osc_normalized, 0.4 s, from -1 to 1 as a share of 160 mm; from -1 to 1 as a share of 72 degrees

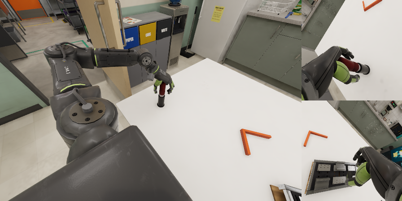R 485 -327 263, 1 0 -100, 99 17 1, 26, tips 16 19 107, 16 75 107, 6 43 74, -10 40 66, -21 39 59. L 399 395 119, -4 4 -100, -86 51 5, 58, tips 15 -10 124, 24 -83 125, 7 -83 125, -10 -41 66, -21 -39 60. Base. Head 53 49. Camera 68 63 572, 39 53 -75, 80 -60 0

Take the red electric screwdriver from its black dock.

[0.000, 0.000, 0.000, 0.000, 0.000, 0.000, 0.46, 0.000, 0.000, 0.000, 0.000, 0.000, 0.000, 0.000, 0.000, 0.000, 0.000, 0.000, 0.000, 0.000, 0.000, 0.000, -0.006, -0.003, -0.023, 0.000, 0.000, 0.000, -0.09, -0.003, -0.040, 0.000, 0.001, 0.018, 0.000, 0.000, 0.015, 0.000, 0.000, 0.000, 0.000, 0.000, -0.001, -0.006, 0.000, 0.000, 0.000, 0.000, 0.000]
